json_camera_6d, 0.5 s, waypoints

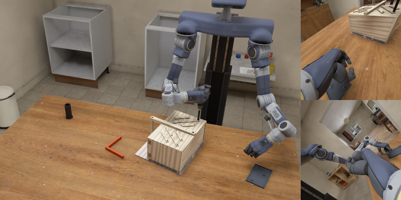R 321 -65 1764, 72 -39 58, 69 29 -67, 0, tips 35 64 103, 20 38 67, 6 37 67, -9 33 63, -22 31 61. L 528 278 1718, -23 57 79, 88 -24 42, 3, tips 18 -34 107, 18 -60 108, 6 -43 74, -10 -40 66, -21 -39 60. Base. Camera 1230, 2 -85 -53
{"right": {"position": [0.321, -0.065, 1.764], "rotation": [-0.091, -0.877, -0.472, 0.689, 0.287, -0.665], "gripper": 0.000, "thumb": [0.035, 0.064, 0.103], "index": [0.020, 0.038, 0.067], "middle": [0.006, 0.037, 0.067], "ring": [-0.009, 0.033, 0.063], "little": [-0.022, 0.031, 0.061]}, "left": {"position": [0.528, 0.278, 1.718], "rotation": [-0.428, -0.788, 0.443, 0.875, -0.239, 0.420], "gripper": 0.003, "thumb": [0.018, -0.034, 0.107], "index": [0.018, -0.060, 0.108], "middle": [0.006, -0.043, 0.074], "ring": [-0.010, -0.040, 0.066], "little": [-0.021, -0.039, 0.060]}, "base": [0.000, 0.000, 0.000]}

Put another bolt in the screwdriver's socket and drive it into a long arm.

{"right": {"position": [0.320, -0.066, 1.761], "rotation": [-0.101, -0.867, -0.489, 0.688, 0.294, -0.663], "gripper": 0.000, "thumb": [0.034, 0.064, 0.102], "index": [0.021, 0.044, 0.059], "middle": [0.005, 0.044, 0.060], "ring": [-0.011, 0.043, 0.054], "little": [-0.023, 0.040, 0.047]}, "left": {"position": [0.528, 0.278, 1.718], "rotation": [-0.428, -0.788, 0.442, 0.875, -0.240, 0.420], "gripper": 0.003, "thumb": [0.018, -0.034, 0.106], "index": [0.018, -0.060, 0.108], "middle": [0.006, -0.044, 0.074], "ring": [-0.010, -0.041, 0.066], "little": [-0.021, -0.039, 0.060]}, "base": [0.000, 0.000, 0.000]}
